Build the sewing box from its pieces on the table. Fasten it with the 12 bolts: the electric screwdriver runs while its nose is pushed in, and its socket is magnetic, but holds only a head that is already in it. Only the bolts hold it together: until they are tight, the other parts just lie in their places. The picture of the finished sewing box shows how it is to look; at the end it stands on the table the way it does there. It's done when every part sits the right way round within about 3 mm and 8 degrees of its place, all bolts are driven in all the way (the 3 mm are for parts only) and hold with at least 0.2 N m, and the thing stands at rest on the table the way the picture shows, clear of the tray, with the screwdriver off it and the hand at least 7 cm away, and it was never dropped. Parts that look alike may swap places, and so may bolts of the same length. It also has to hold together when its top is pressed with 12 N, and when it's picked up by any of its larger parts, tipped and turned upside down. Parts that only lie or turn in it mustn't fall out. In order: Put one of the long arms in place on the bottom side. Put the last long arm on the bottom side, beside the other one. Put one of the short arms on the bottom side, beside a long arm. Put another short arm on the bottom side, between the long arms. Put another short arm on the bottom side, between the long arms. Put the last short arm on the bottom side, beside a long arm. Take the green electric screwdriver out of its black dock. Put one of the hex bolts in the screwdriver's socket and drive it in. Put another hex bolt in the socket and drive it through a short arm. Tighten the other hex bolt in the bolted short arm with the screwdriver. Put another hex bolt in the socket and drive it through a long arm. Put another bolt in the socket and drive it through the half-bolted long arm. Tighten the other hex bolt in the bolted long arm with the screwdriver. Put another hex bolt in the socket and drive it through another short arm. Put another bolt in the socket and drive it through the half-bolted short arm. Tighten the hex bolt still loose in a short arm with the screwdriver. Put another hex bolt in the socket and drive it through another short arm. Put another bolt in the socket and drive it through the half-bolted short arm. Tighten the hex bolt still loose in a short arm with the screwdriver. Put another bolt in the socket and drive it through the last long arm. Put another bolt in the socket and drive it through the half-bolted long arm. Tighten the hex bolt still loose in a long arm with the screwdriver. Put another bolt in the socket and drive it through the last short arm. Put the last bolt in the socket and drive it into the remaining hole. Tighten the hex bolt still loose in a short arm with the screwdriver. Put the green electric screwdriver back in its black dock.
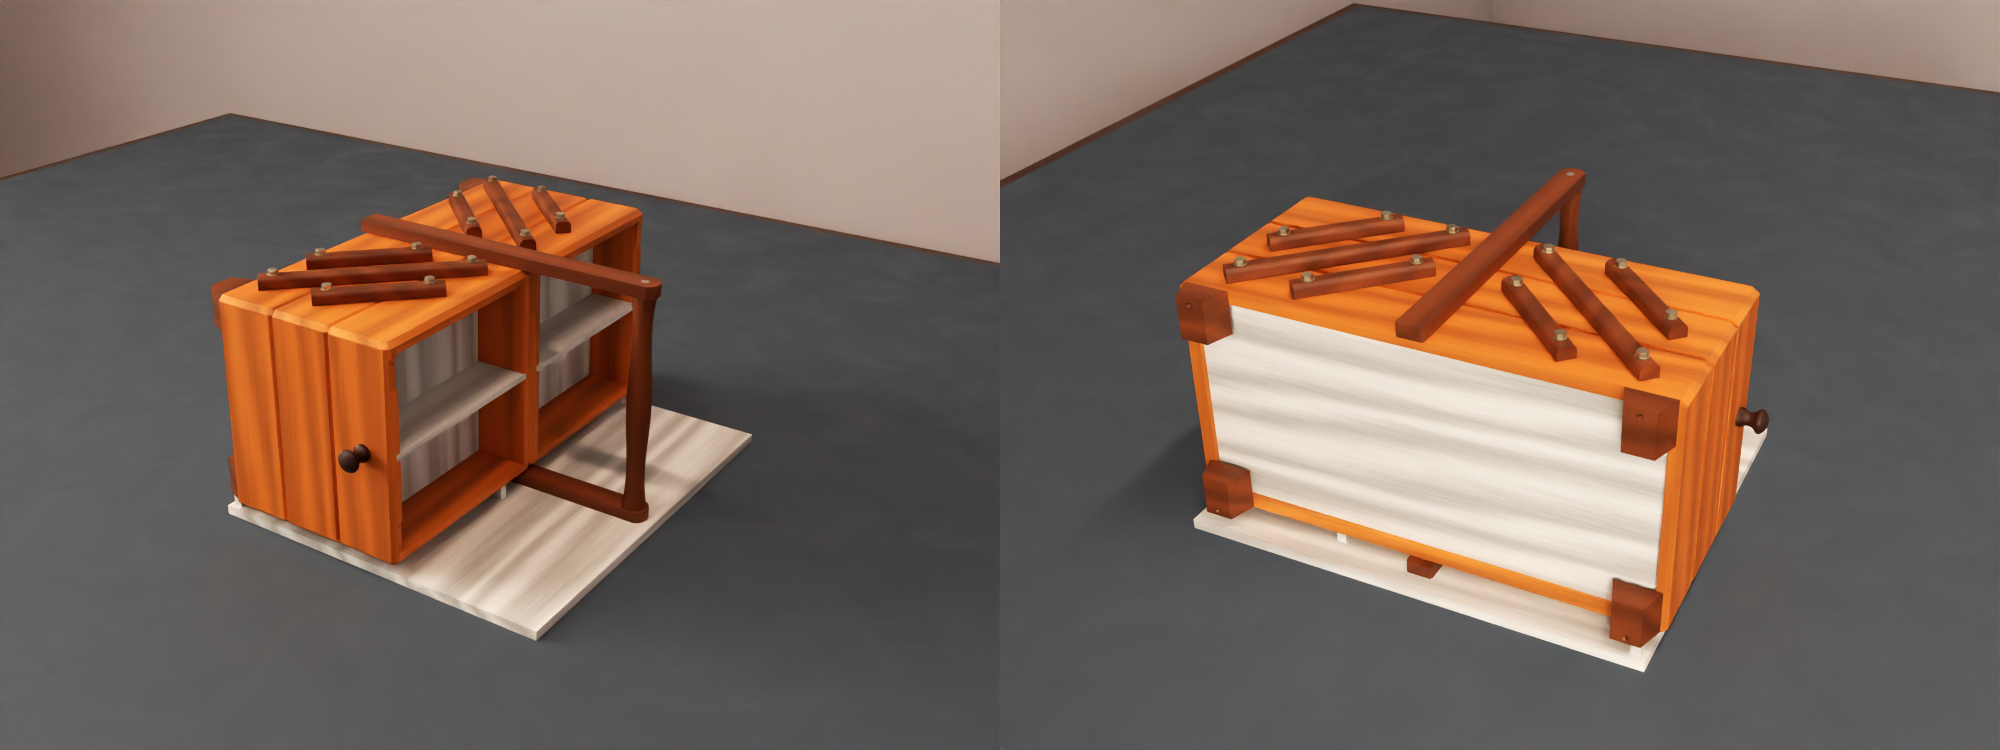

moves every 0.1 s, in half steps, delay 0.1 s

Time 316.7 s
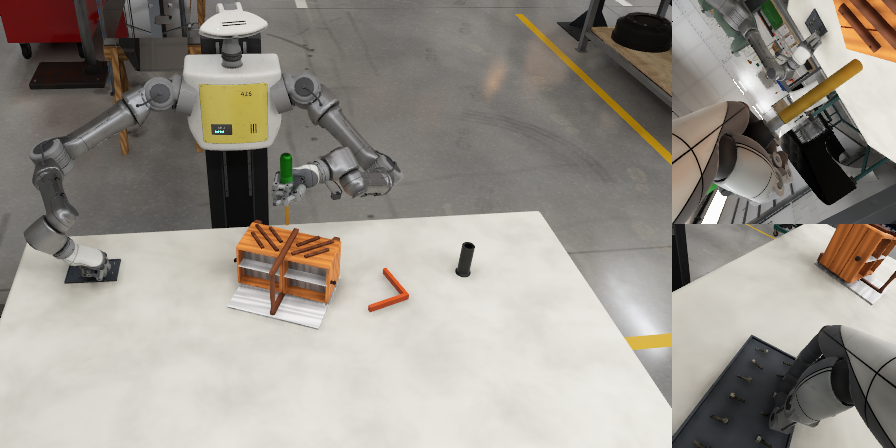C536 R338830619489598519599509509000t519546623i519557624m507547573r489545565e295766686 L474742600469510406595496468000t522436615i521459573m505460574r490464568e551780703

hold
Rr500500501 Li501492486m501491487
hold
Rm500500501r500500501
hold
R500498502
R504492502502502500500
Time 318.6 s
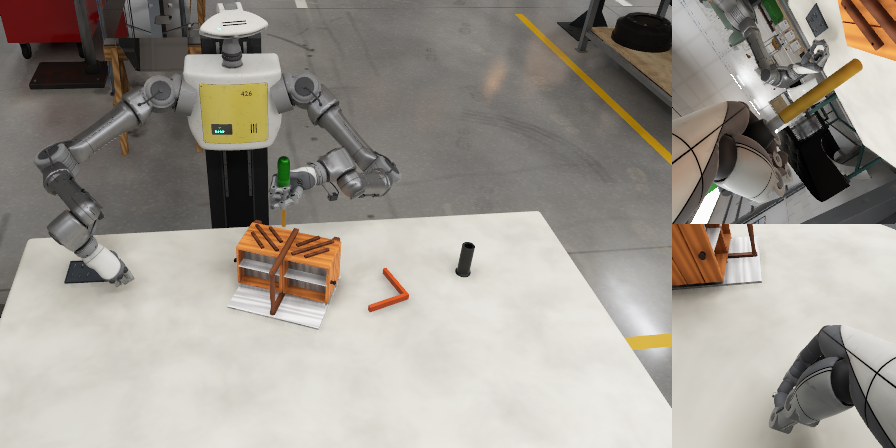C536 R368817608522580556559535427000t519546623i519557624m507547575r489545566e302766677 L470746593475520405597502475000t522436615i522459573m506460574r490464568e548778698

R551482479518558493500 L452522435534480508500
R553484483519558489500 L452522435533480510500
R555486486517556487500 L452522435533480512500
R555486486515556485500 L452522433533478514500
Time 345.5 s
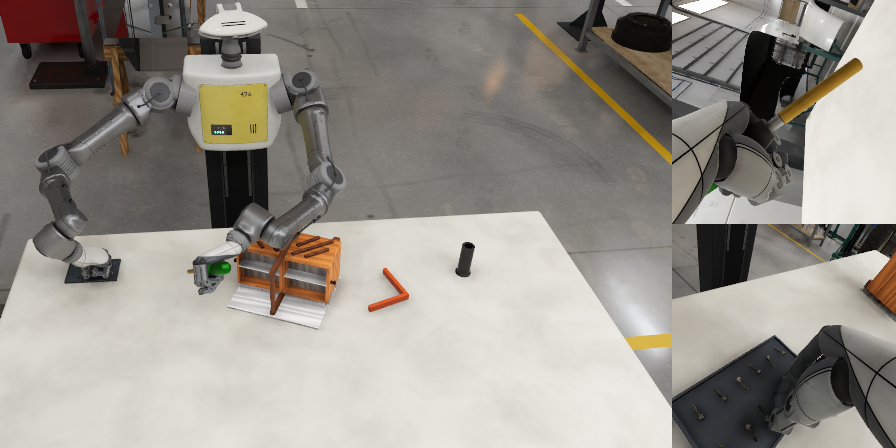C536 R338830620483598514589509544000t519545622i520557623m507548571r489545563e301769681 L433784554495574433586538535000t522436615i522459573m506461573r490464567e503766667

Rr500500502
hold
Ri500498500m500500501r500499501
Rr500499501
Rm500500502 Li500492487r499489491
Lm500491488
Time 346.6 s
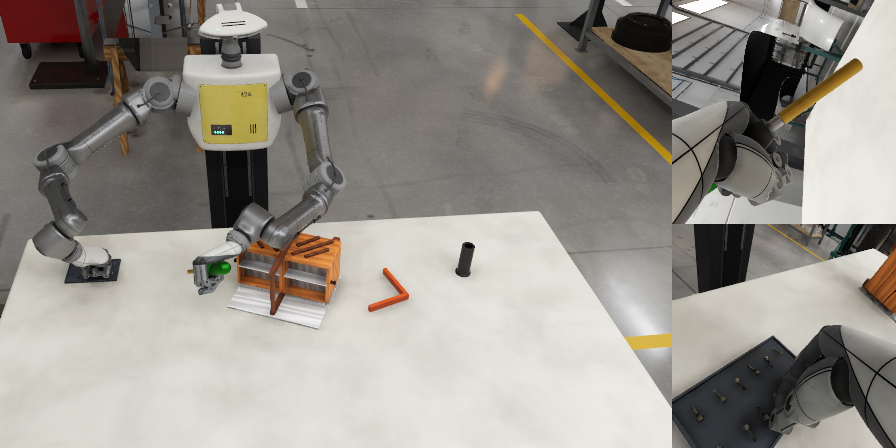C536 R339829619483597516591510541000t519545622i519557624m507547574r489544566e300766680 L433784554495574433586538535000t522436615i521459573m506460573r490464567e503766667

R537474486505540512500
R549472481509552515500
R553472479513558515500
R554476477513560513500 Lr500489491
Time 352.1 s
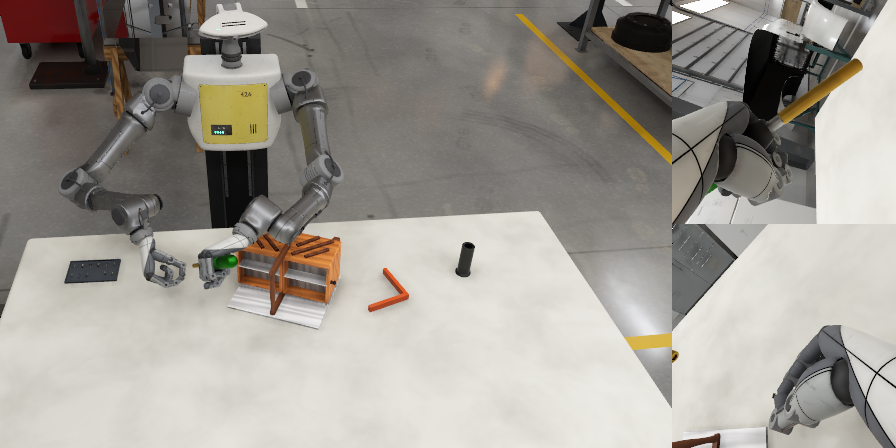C536 R412801591591540493468558425000t519545622i519557624m507547574r489544567e315788680 L438775548495574433586538535000t522436615i521459573m506460573r490464567e502759665

R517460481 L484530527
R513470487 L486530525
R508480495 L486528523
R504492500 L491518517
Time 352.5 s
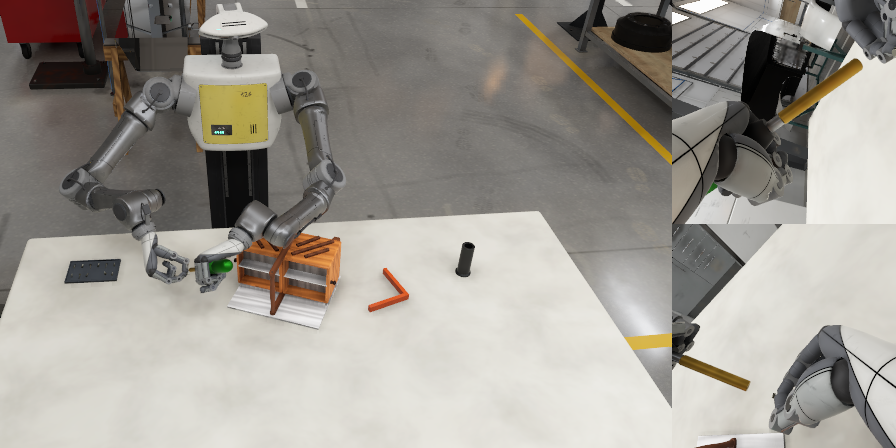C536 R415795587591541493468558425000t519545622i519557624m507547574r489544567e318785675 L434782553495574433586538535000t522436615i521459573m506460573r490464567e503765667

L495508512r500489491
R502498502 L499502508
hold
hold
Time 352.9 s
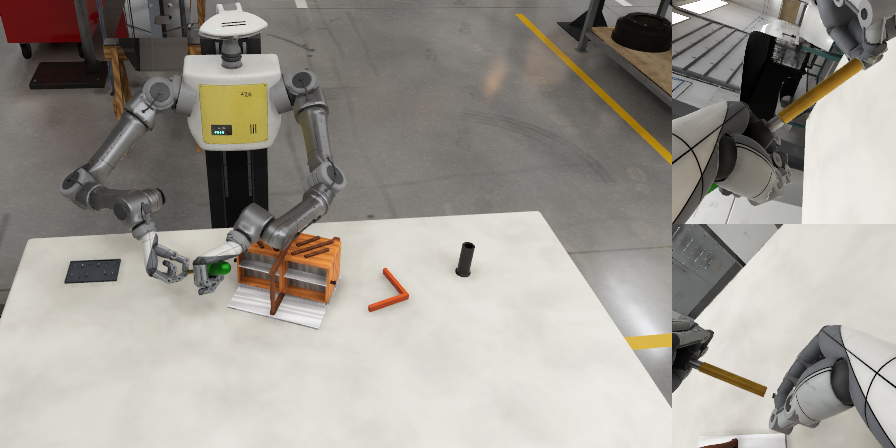C536 R415794587591540493468558425000t519545622i519557624m507547574r489544567e318785675 L433784554495574433586538535000t522436615i522459573m506460574r490464568e504766667

Li501493487
hold
hold
Lm500491489
hold
Lr499489492
hold
Lm500491488
Lr498489491
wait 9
R502496502502500500500 Lr499490491
R500494500508494495500
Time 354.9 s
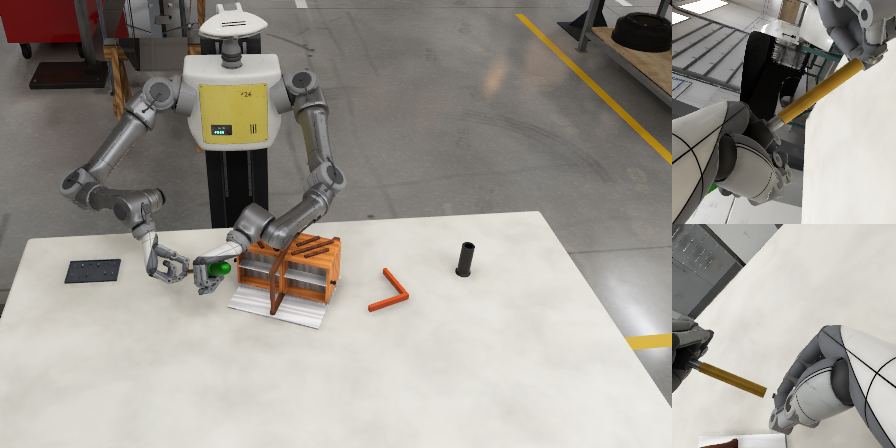C536 R415794587591541493468559426000t519545622i519557624m507547574r489544567e318785675 L433784554495574433586538535000t522436615i522459573m506460574r490464568e504766667

R498492498515488487500
R498492498517484483500 Lm500492487
R500494498517484483500
R502494498517484483500 Lr500489491
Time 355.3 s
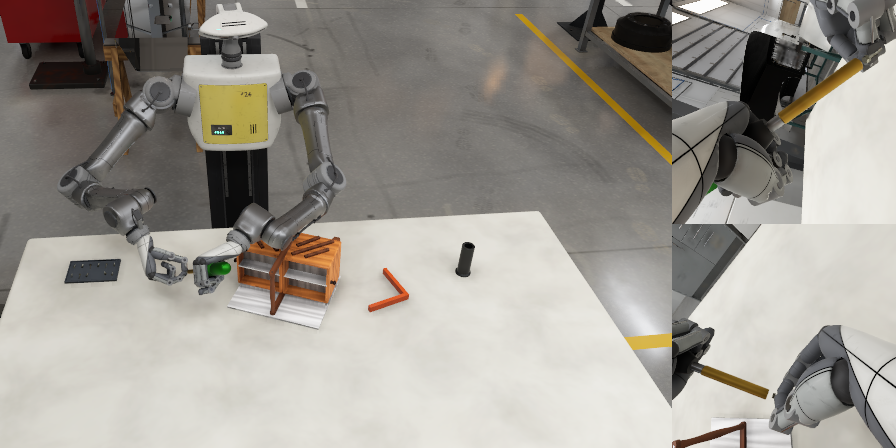C536 R415793587595530507483570431000t519545622i519557624m507547574r489544567e317781673 L433784554495574433586538535000t522436615i522459573m506461573r490464568e504766667

R502496498517486485500 Li500492487
R502498498517486485500
R504498500517486485500
R502496502509490491500
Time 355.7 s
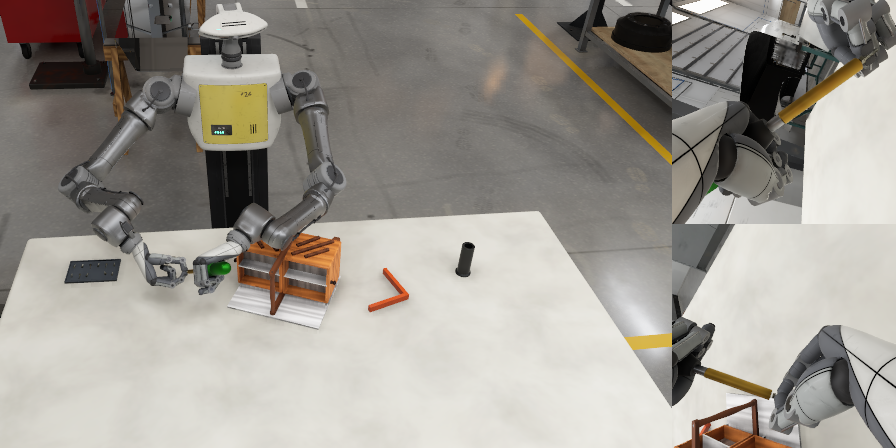C536 R416791588597515521501581441000t519545622i519557623m507547574r489544567e320780670 L433784554495574433586538535000t522436615i521459573m506461573r490464567e504766667

hold
L502494506
Lr499489491
hold
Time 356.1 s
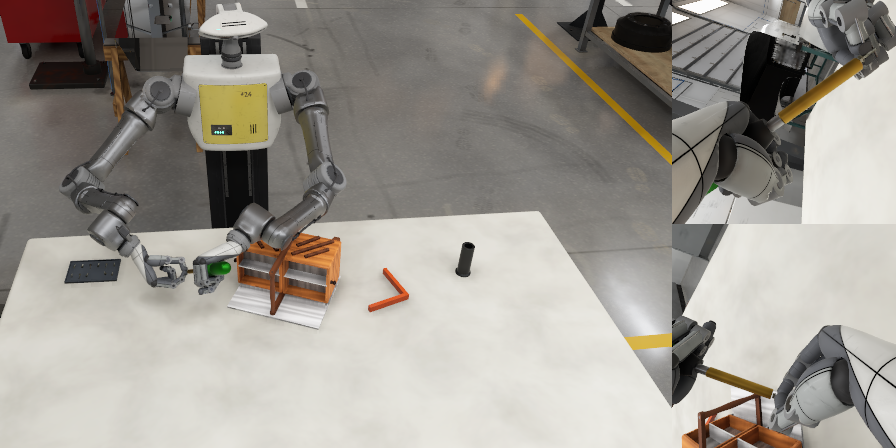C536 R416791588596515522502580441000t519545622i519557623m507547574r489544567e321780669 L433784554495574433586538535000t522436615i521459573m506461573r490464567e504766667

hold
R502498502
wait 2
R504496502 Lm501491488r498489491
R504496500502500500500
hold
R504496502498502502500
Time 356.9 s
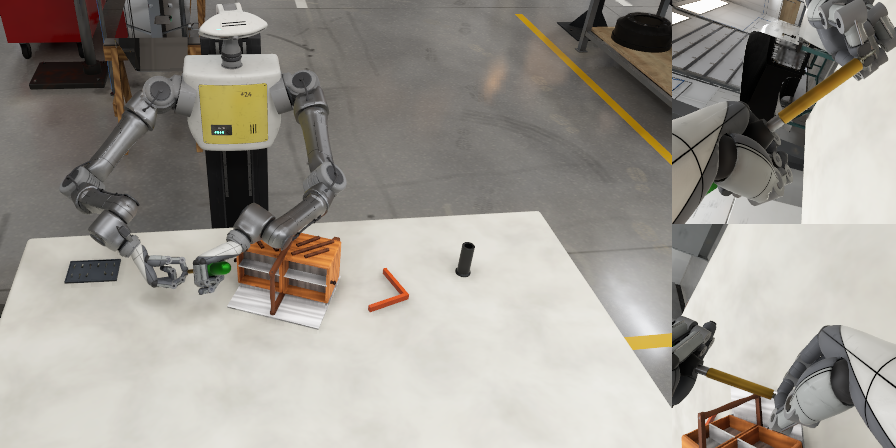C536 R416791588596514522502581441000t519545622i519557623m507547574r489544567e321780669 L433784554495574433586538535000t522436615i521459573m506460573r490464567e504766667

R504494504493506508500
R502494504491508507500
R500496502500498498500t500502500 Lm500491488
R500498500511488489500 Lr499489491
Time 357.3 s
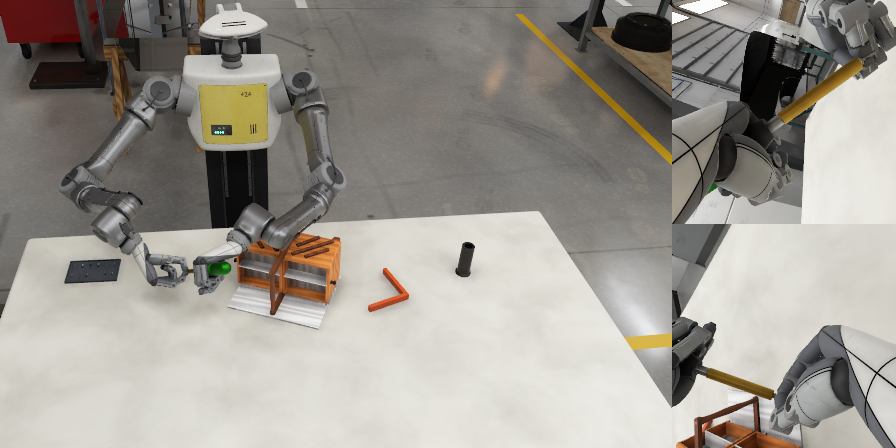C536 R416791588596517520498579439000t519545622i519557623m507547574r489544567e320780669 L433784554494574433586538535000t522436615i521459573m506460573r490464567e504766667

R502498498513488487500
R504496502509492491500
R504494504500498500500i501497499e502492494
R502494504494504506500
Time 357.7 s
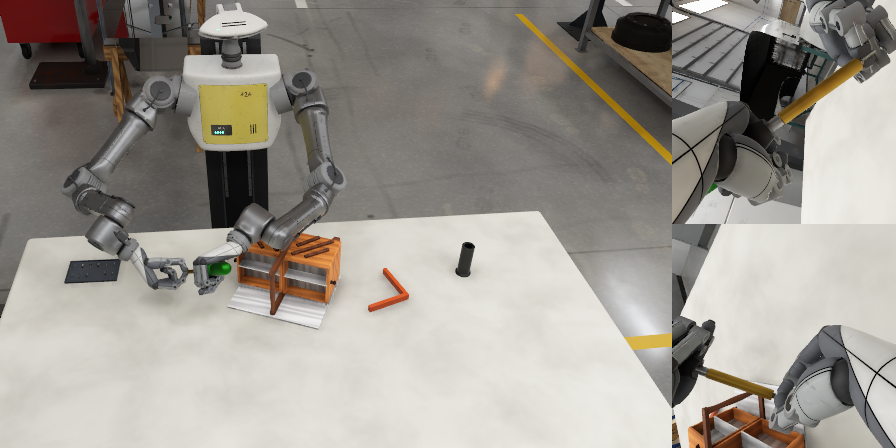C536 R416791588596509527507583445000t519545623i520557623m507547574r489544567e322779668 L433784554494574434585538535000t522436615i521459573m506460573r490464567e504766667

R502494504494506506500t500502499
R504498504496506506500t500502499
R504498500
R504498500i500498499 Lr500489491
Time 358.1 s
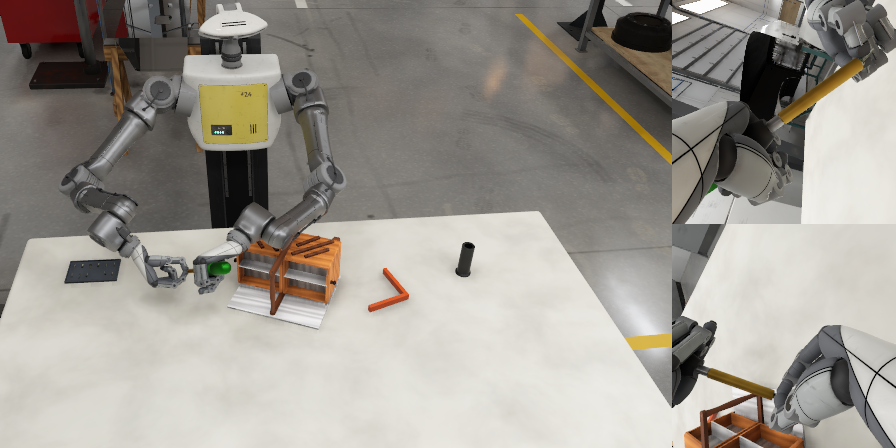C536 R417791588596515523501581442000t519545623i520556623m507547575r489544567e320779669 L433784554494574433586538535000t522436615i521459573m506460573r490464567e504766667

R502498500 Li501492487
R502498500498500500500
hold
R500496502
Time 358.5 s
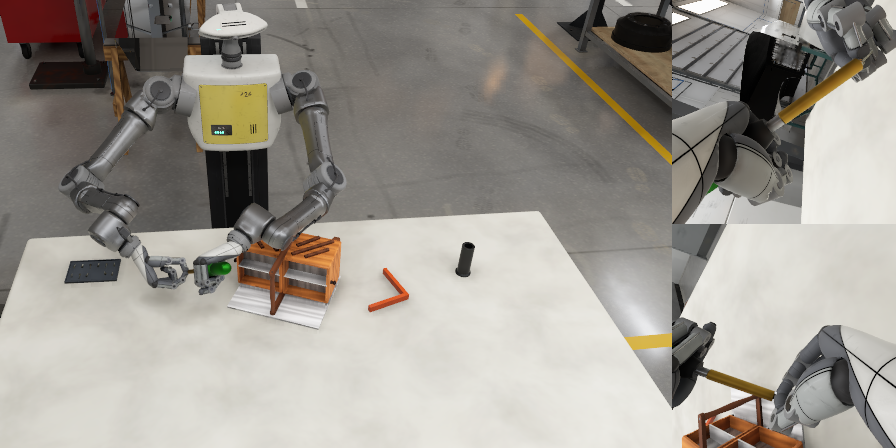C536 R416791587596515522501581441000t519545623i520556623m507547575r489544567e321779669 L434784554494574433586538535000t522436615i522459573m506460573r490464567e504766667

R500494502496504504500 Lr499489491
R500492504493508508500
R502492506491512511500
R503494508489510511500
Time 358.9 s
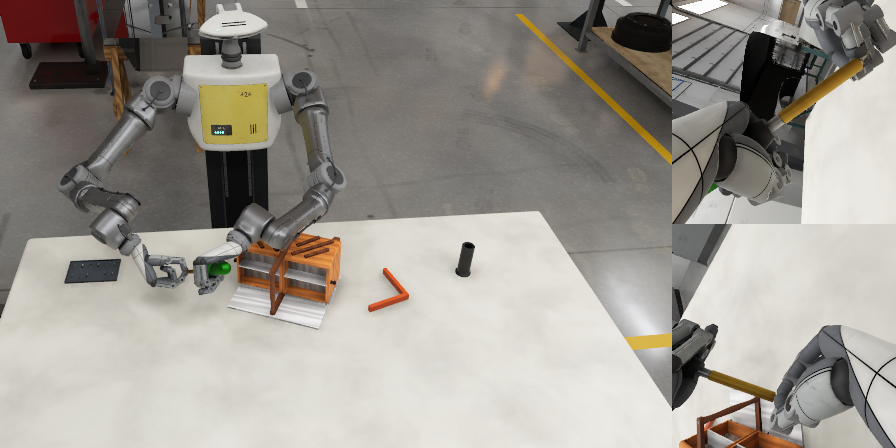C536 R416791587597519518496579438000t519545623i520556624m507547575r489544567e319778670 L433784554495574433586538535000t522436615i522459573m506460573r490464567e504766667

R506498506498502502500
R504502502509492493500
R504504498515484485500 Lm499491488
R502502496517482481500 Lr498489491
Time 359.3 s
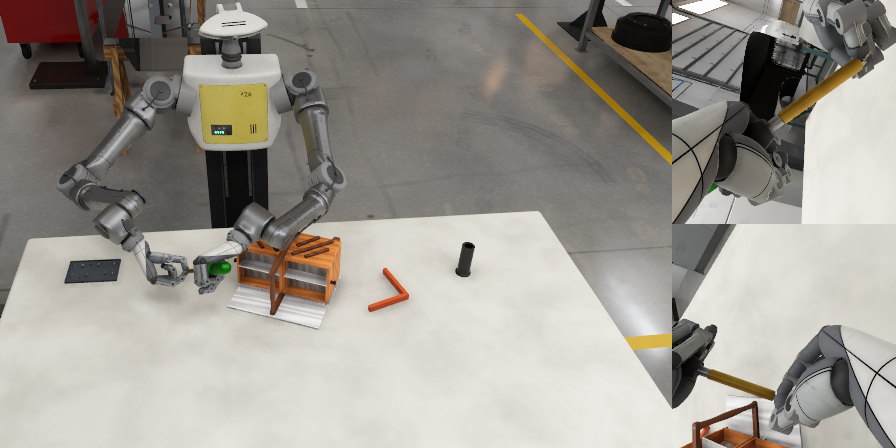C536 R417791587596518519497580439000t519545623i520556624m507547575r489544567e320778669 L433784554495574433586538535000t522436615i522459573m506460573r490464567e504766667

R502498498513484483500
R502498502509488491500
R502498504500498500500
R502496504493508508500 Lm500491488
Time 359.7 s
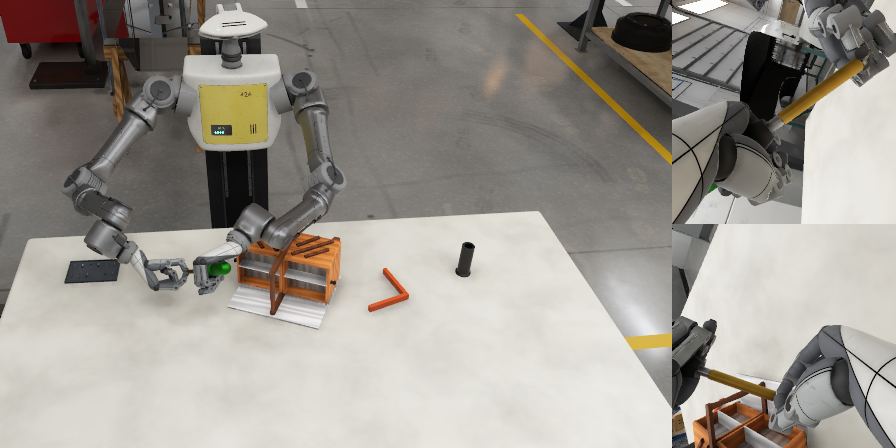C536 R417791588595507529511584446000t519545623i520556624m507547575r489544567e323778667 L433784554495574433586538535000t522436615i522459573m505460573r490464567e504766667

R499498508491512511500t501503499
R497500510491510509500
R495502510494506506500
R495502508 Lm501491488r499489491
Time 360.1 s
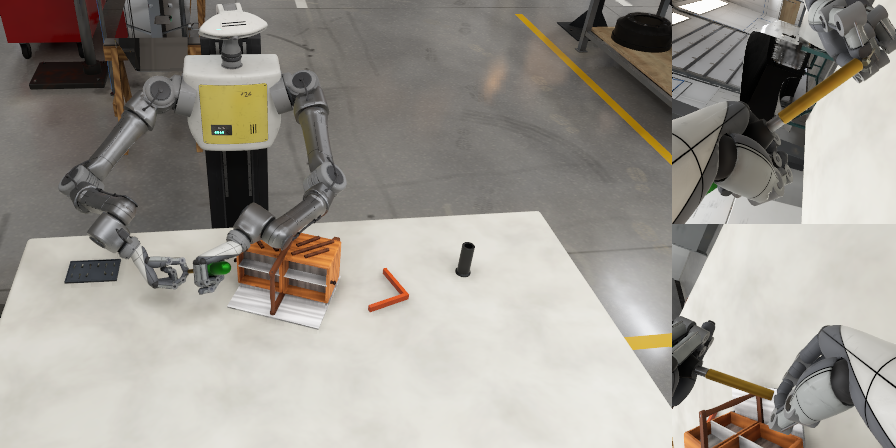C536 R416792588596515522501581441000t519545623i520556624m507547575r489544567e320779669 L433784554495574433586538535000t522436615i522459573m505460573r490464567e504766667

L502496504
hold
R502498504
hold
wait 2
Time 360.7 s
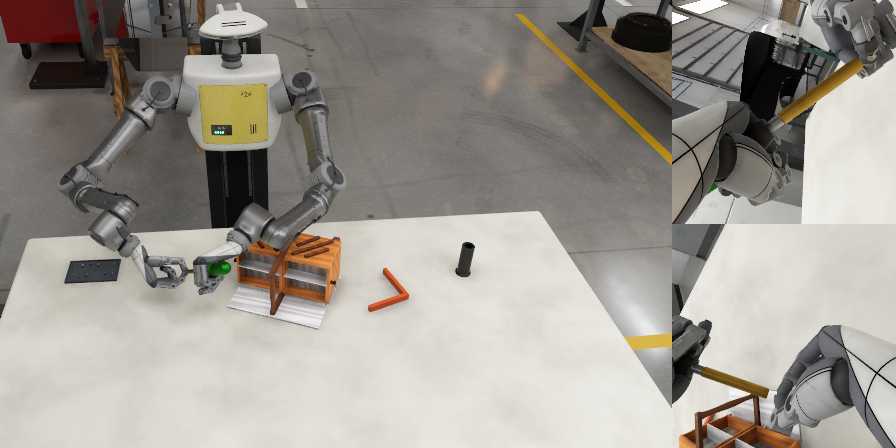C536 R416792589596515522501581441000t519545623i520556624m507547575r489544567e319779670 L433784554495574433586538535000t522436615i522459573m506460573r490464567e504766667

hold
Lm500491488r500489491
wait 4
Ri500498499
Lr499489492
hold
hold
Lr498489491
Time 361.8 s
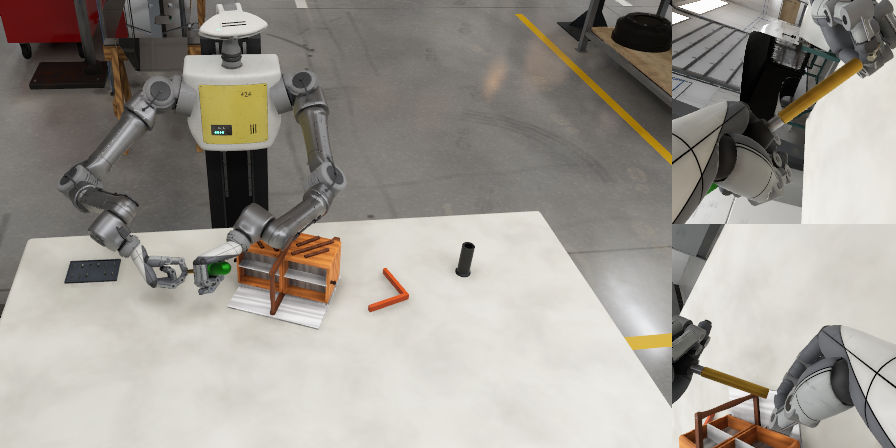C536 R416792589596515522501581441000t519545623i520557624m507547575r489544567e319779670 L433784554495574433586538535000t522436615i522459573m506460574r490464568e504766667

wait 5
R500498504498496502500 Lm499491488
R496498504498492502500
R482504507495480508500
R467510514493464516500
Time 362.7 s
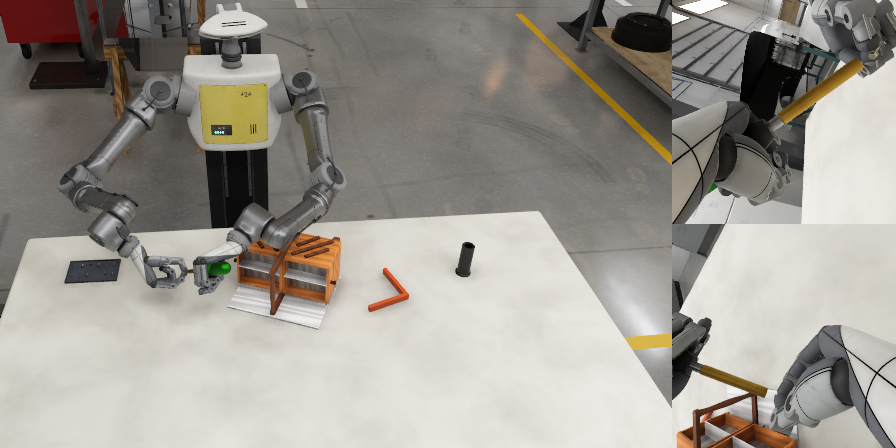C536 R413793590594518529504580440000t519545623i520557624m507547575r489544567e319777669 L433784554495574433586538535000t522436615i522459573m505460574r490464568e504766667

R455512517489452521500 Lr499489491
R449514519485444521500 Lm500491488
R449514521483440521500
R450514523479440519500
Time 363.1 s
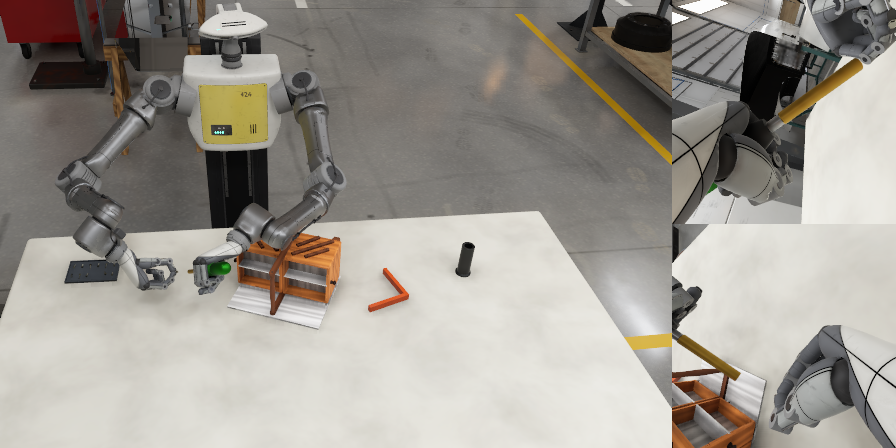C536 R402798594576533556515575436000t519545623i520557624m507547575r489544567e322769663 L433784554495574433586538535000t522436615i522459573m505460574r490464568e504766667

R450516525477442517500 Li500492487
R450518527477442517500 Lm501491488
R452518527475440512500 Lr500489491
R454520527473440510500
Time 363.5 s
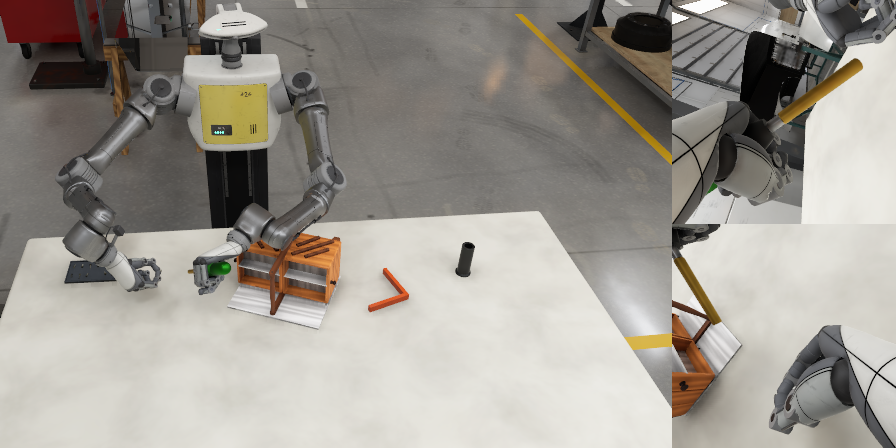C536 R388803599542551575535567434000t519545623i520557624m507547575r489544567e324765660 L433784554495574433586538535000t522436615i521459573m506460574r490464568e504766667

R454520527474442506500
R452520529474442504500e492492501
R450520531474442500500
R452518531474442496500
